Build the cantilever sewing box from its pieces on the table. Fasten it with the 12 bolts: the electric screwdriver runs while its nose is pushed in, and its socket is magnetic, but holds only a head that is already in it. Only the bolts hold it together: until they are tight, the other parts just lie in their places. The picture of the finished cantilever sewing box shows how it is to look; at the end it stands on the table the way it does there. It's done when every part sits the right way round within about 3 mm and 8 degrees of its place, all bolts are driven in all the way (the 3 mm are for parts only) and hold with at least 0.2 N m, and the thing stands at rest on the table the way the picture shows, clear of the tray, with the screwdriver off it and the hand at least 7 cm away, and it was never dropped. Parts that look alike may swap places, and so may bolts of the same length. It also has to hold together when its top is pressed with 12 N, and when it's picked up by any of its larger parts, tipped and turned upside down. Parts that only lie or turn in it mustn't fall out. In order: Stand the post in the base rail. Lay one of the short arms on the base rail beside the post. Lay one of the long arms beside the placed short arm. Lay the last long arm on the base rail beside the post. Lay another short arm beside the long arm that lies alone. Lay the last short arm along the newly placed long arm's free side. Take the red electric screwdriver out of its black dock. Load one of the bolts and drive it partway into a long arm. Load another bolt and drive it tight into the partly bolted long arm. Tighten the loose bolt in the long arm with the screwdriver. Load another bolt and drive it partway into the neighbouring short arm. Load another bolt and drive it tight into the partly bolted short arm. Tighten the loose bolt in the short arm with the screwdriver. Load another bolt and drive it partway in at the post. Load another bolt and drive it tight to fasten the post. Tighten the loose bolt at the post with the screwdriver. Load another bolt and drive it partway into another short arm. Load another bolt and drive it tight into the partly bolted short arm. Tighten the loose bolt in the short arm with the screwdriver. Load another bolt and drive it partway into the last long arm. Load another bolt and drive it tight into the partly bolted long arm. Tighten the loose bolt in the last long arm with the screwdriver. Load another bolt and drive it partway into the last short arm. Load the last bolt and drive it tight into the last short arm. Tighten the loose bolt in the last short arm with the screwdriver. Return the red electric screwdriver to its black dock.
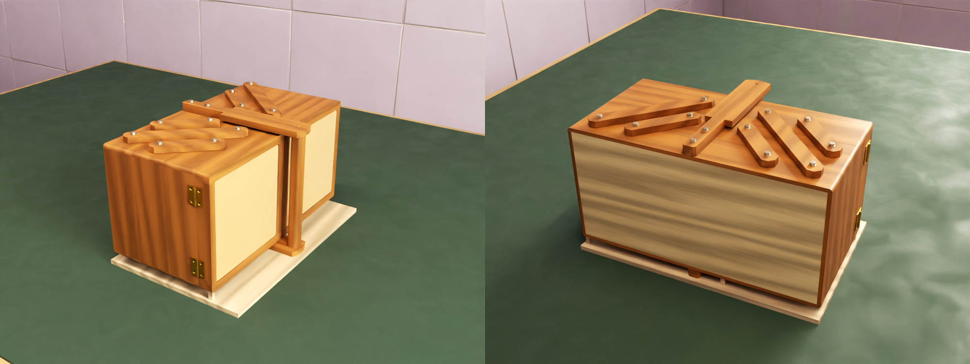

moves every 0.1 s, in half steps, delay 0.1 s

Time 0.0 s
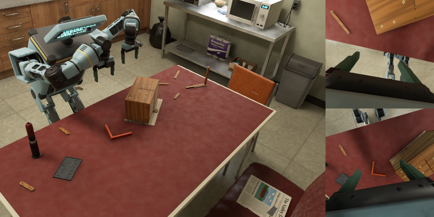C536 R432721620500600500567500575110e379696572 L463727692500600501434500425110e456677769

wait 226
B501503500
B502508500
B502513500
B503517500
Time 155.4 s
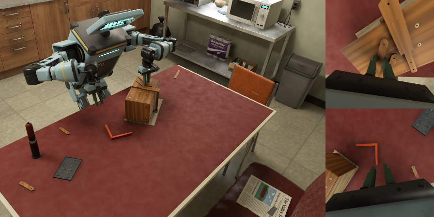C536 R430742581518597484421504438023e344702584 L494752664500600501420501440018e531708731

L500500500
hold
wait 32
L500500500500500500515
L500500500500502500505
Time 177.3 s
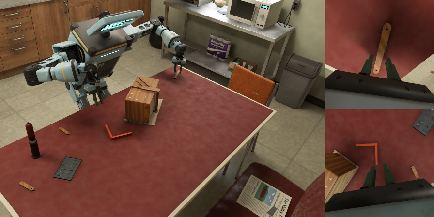C536 R430742581518597484421504438023e344703584 L558791782500600501404500529035e501710825

L503506508
L501508503
L500510500
L500510500
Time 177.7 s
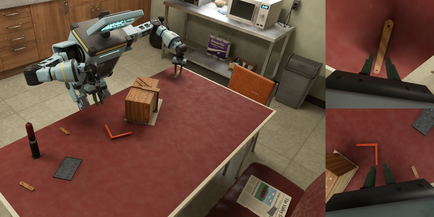C536 R430742581518597484421504438023e344703584 L558793783500600501404500529035e501710825

L500510500
L501512498
L500510500
L500500500
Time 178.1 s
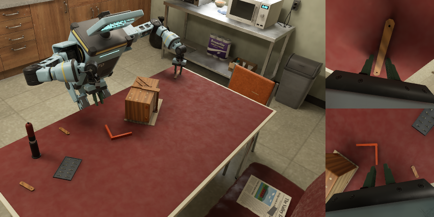C536 R430742581518597484421505438023e344703584 L559795783500600500404500529034e501710825

hold
hold
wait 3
L500500500500500500465
hold
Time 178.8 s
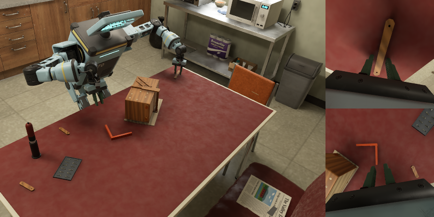C536 R430742581518597484421504438023e344703584 L559795783500600501404500529035e501710825

hold
hold
hold
hold
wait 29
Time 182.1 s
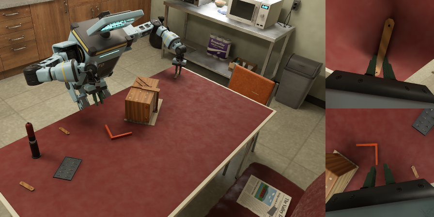C536 R430742581518597484421504438023e344703584 L559795783500600501404500529018e501710825

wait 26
R500500500500500500512
R509498504503502499500 L498492499
R522496508506504496500 L499480497
R544492519512506492500 L498462493495500502500
R566488529519510488500 L496444483487502506500
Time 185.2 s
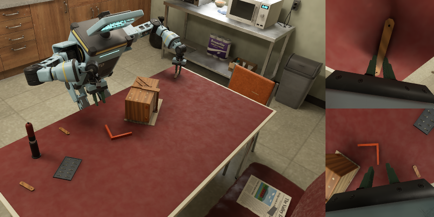C536 R432742582519597485421507440035e346703584 L558793782500600501404500529018e501710825

R583486540525512486500 L490436464479502509500
R591484547528512487500e566490491 L482434440474502514500
R589484553530512488500 L475436424470504517500e505506498
R586482556533512487500 L474438415471504515500
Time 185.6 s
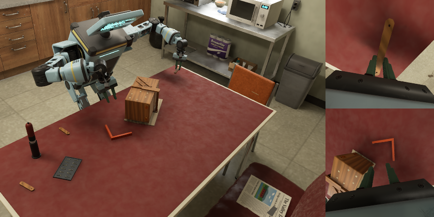C536 R449739590528596501417524449035e359701581 L556780775493599486405498531018e499708826

R582484561537512488500e560502499 L472442410471504515500
R582474565538514489500 L470444410472504513500
R581474569540514491500 L468448409472502513500
R579472568541512494500e562508506 L469448407472502513500
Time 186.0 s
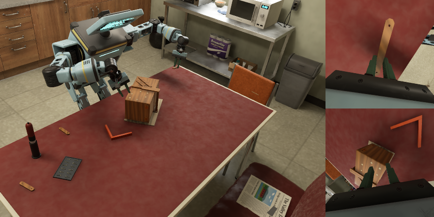C536 R468734604537590523416543467035e373701581 L550766755483592466406495534018e502709825

R576470571544512495500 L471446406472502511500e524514481
R572468574548512497500e559514509 L476448405474502512500
R571468574551512500500 L475450407474502512500
R573454572555512502500 L475448407472502511500
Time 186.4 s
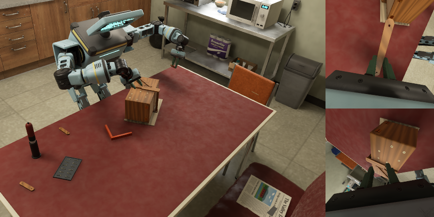C536 R485729620542577548415552491035e387704583 L543755735474582449407494537018e507712821

R570460576560512506500e563528520 L473454407472502511500
R566460574563512509500 L475454403472502511500e532504467
R565456572568510513500e561540525 L471454401472502511500
R564456567575508517500e567560532 L466452404472502511500
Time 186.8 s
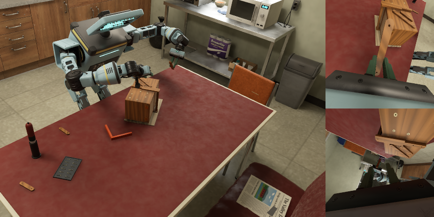C536 R498720634545556570414548517035e401709587 L539745717468570436408494539018e513712814

R561446559574508519500e565576542 L467444406470502510500
R553458548569504522500e563588549 L469446407470502510500
R541466533556502517500e549572546 L471448406470500510500
R527480519538502512500e532552535 L475452407470500510500
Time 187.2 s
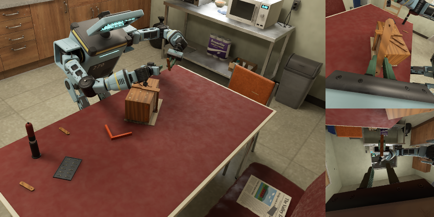C536 R513708649544514589411514542035e416724596 L531733693461549422410495543018e520714805

R512486509521502508500 L474454405470500512500
R504498501507500503500 L473460407470500512500
L473460408468500511500e527540435
L475460414465500513500e522558431
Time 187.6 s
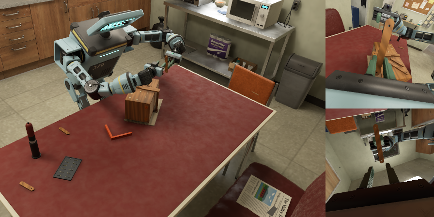C536 R517705652544500590410500544035e420731601 L525723672457527414410497544018e527717793

L480468433468500511500e514564441
L490478458473500509500
L496486481483498506500e498540478
L498494495
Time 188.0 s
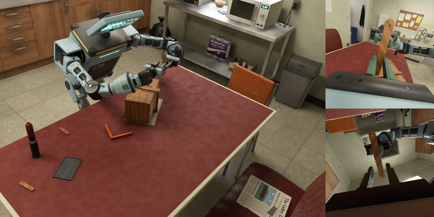C536 R517706652544500590410500544035e420732601 L521716657455504411411500545018e531729780

hold
hold
hold
hold
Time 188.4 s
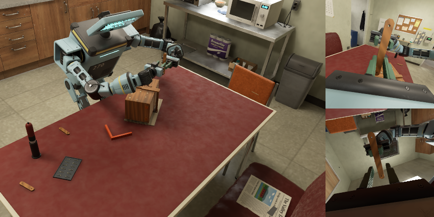C536 R517705652544500590410500544035e420731601 L520715656456501410410500544018e530732780

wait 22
R501500503
R506500507
R512498513
R514498520
R515498523
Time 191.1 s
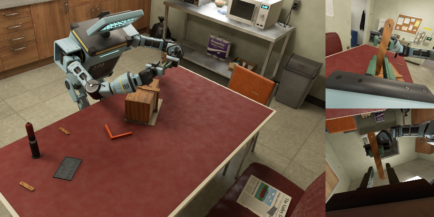C536 R518705653544500590410500544035e421731602 L520715656456501410410500544018e530732780

R514500520
R510500514502500501500
hold
hold
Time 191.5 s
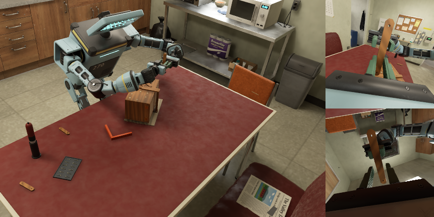C536 R521705658544500590410500544035e424731604 L520715656456501410410500544018e530732780

R500500500500500500465
hold
hold
R500500500 L500500500
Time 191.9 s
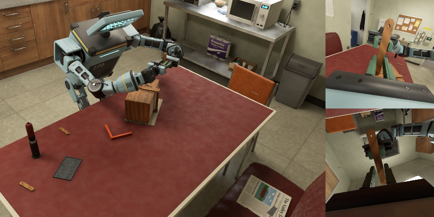C536 R521705658544500590410499544019e424731605 L520715656456501410410500544018e530732780

hold
hold
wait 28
L500500500500502500516
hold
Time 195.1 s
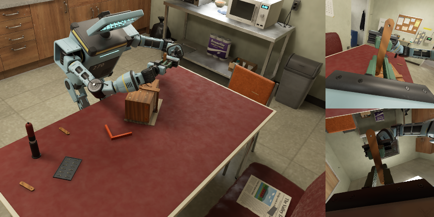C536 R521705658544500590410499544018e424731605 L520715656456501410410500544019e530732780

hold
hold
L502500505
L505500515
L511498528e492510522
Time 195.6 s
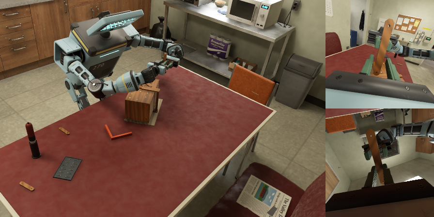C536 R521705658544500590410499544018e424731605 L520715656455501411411500545034e530732780

L517498541
R496500494 L526502550506498496500e486502537
R490498481 L535506556518494492500
R482502468493500506500 L546512560532492484500
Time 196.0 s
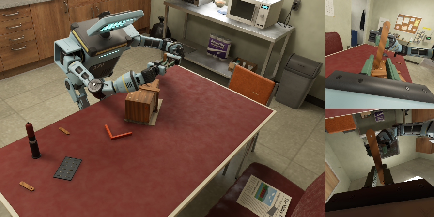C536 R521705657544500590410499544018e424731604 L524715665456503410410500544034e528733786

R472512455480500518500 L555512564543490478500
R461528449466502534500 L564514569552486475500
R451546449452506548500e459416457 L571514574556484472500
R444558455445508554500 L574516575558484471500
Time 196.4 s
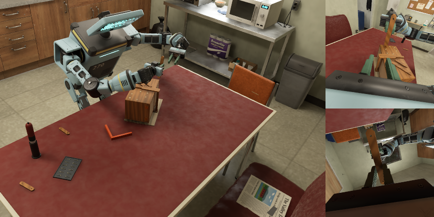C536 R516707650544513589411495545018e419724598 L534718677464530412408501538034e526722795

R442566461441512555500 L574514575560484471500
R443572464441516555500e476418489 L576512576563484470500
R443570464440518552500 L577512578566484467500e515464467
R445570464439520550500 L573510572566484467500
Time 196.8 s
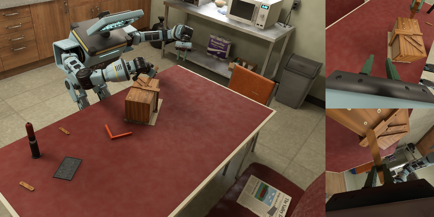C536 R502722639533568565422481559018e411706593 L553721696488576436404508527034e528715793

R451570466436524546500 L566506563561484468500e515462461
R458580469438524541500 L549508546552486475500
R465570474442522536500 L528500528537490482500
R475560482456518526500 L513502511521496489500
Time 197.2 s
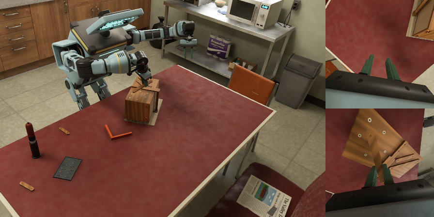C536 R492738632511597521440490579018e412692596 L567722711513596474404519521034e530707785

R488542491476508512500 L504500501508500495500
R497524497492502503500
hold
hold
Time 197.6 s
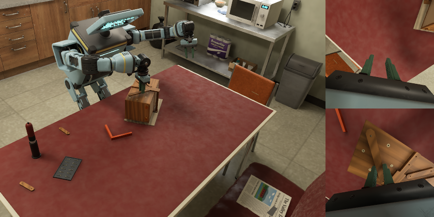C536 R488748629500600500447500585018e417691600 L569722712519597484405522521034e531706783

hold
hold
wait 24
R500502500
R498504499
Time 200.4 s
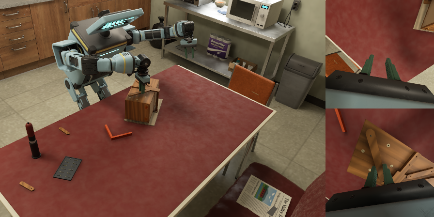C536 R488748629500600500447500585018e417691600 L568722712519597484405522521034e531706783

R499508497
R499510497
R499510497
R498510499
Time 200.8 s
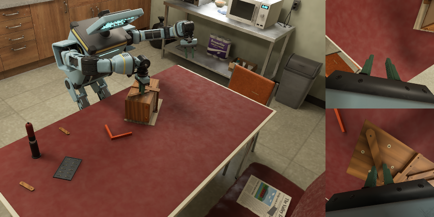C536 R488750629500600500447500585018e417692599 L568722712519597484405522521034e531706783

R498510499
R498512499
R500512500
R500510500
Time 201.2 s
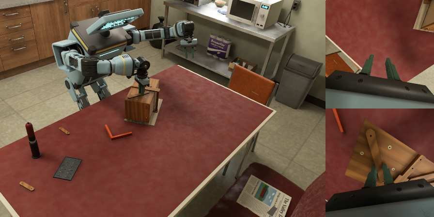C536 R487752629500600500447500585018e417693599 L568722712519597484405522521034e531706783

R500500500
hold
hold
hold
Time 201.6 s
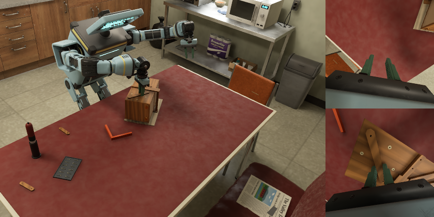C536 R487752629500600500447500585018e416693599 L568722712519597484405522521034e531706783

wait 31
R501500503
R503500503
hold
hold
R500498500
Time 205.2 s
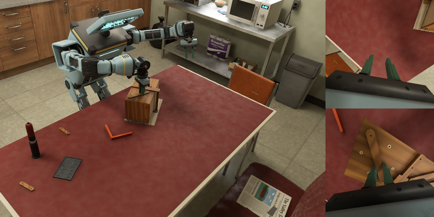C536 R488752629500600500447500585018e417693599 L568722712519597484405522521034e531706783

hold
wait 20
R500500500500498500515
R500500500500498500504
R500500500500500500500
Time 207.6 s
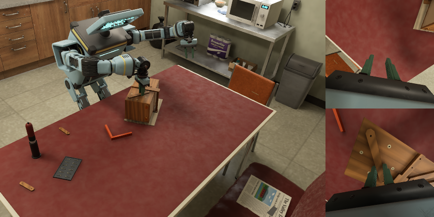C536 R488752629500600500447500585022e417693599 L568722712519597484405522521034e531706783

hold
hold
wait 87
R502490501
R500474500500502500524
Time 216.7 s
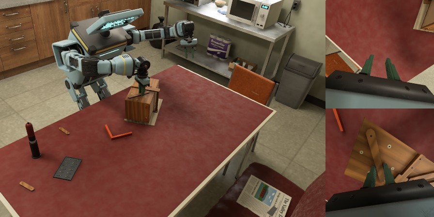C536 R488752629500600500447500585022e417693599 L568722712519597484405522521034e531706783

R487458495500510500500
R469450486500518500500
R442462472500524500500e444472472
R419478461500530500500
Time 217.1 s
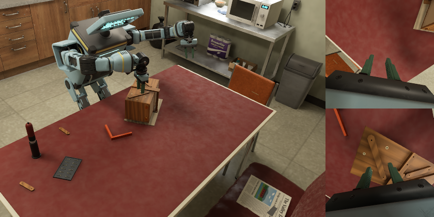C536 R485744628500600500453500588046e414689598 L569722712519597484405522521034e531706783

R410492455500530500500
R410500455502526501500
R412510456502526501500e408504465
R411516458499526502500
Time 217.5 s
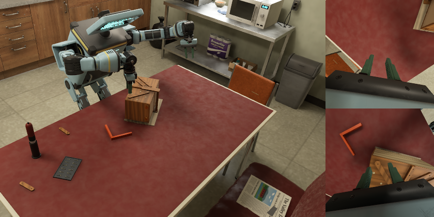C536 R466741619501600500473500596046e395687589 L568722712519597484405522521034e531707783

R409516457499524502500
R408514455502524501500
R408516455500524500500e397518489
R408520455499522502500
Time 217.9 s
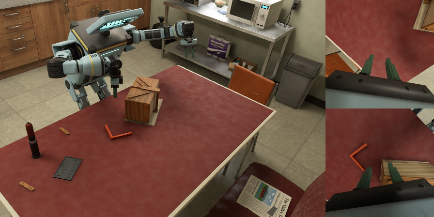C536 R446744609501600500492500600046e373690583 L569722712518597484405522521034e531706783

R409524457499522502500
R410528460500522500500
R412530460500522500500
R415530459501524503500
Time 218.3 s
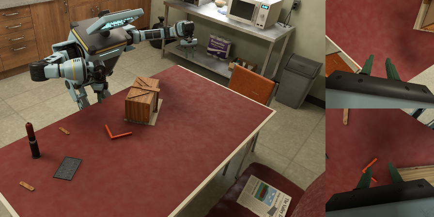C536 R426750599501600500509500600046e350697583 L568722712519597484405522521034e531706783

R416532457501524503500
R416534456499522502500
R418538456500522500500
R418544456500522500500
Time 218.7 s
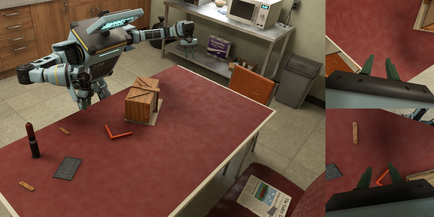C536 R407757590500600500527500596046e330706589 L568722712519597484405522521034e531706783

R420552457499524502500
R425556461499524502500
R427564466500524500500
R434568471500522500500e457526539
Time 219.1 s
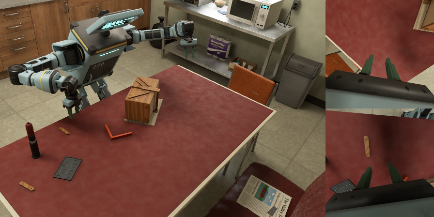C536 R390768581500600500544500590046e315713599 L568722712519597484405522521034e531706783

R449570476498520499500
R466570483498518499500
R483556489500512500500
R495540496
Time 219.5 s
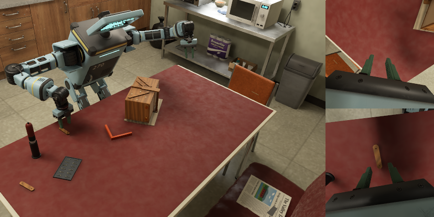C536 R378783576501600500557500582046e308717605 L568722712519597484405522521034e531707782

R500522500
hold
hold
hold
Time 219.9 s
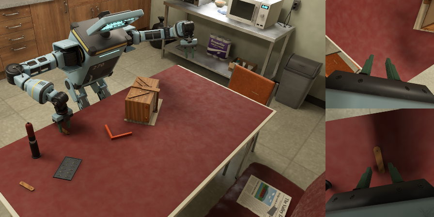C536 R377789575500600500559500581046e308716605 L568722712519597484405522521034e531707782

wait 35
R500502500500502500488
R499504502
R499508504
R499510504499500502500
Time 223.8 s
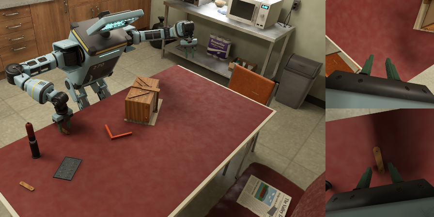C536 R377789575501600500559500580046e308716605 L568722712519597484405522521034e531707782

R499508504
R499508504500502500500
R497508503
R497508503
